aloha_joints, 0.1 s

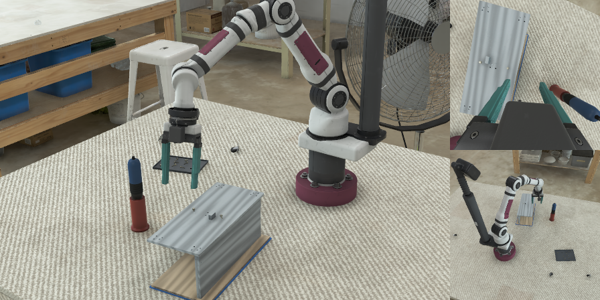R joints 23 28 95 -2 54 -61, 442 -144 179, 24 7 -97, 29 -96 1, 64. Camera 1475 824 887, -71 -57 -41, -61 79 -3
[0.394, 0.483, 1.662, -0.038, 0.948, -1.071, 0.80]

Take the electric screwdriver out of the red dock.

[0.468, 0.463, 1.686, -0.055, 0.891, -0.822, 0.80]
